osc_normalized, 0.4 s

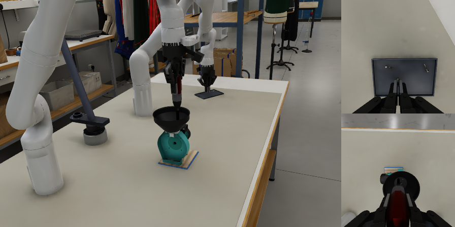R 425 -40 304, 0 0 -100, 2 -100 0, 30. L 287 688 45, 0 0 -100, 59 81 0, 2. Camera 821 -890 605, -41 82 -39, 90 42 -6

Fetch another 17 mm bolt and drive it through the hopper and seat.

[0.000, -0.006, 0.050, 0.000, 0.000, 0.000, 1.00, 0.002, 0.002, 0.040, 0.000, 0.000, 0.000, 1.00]
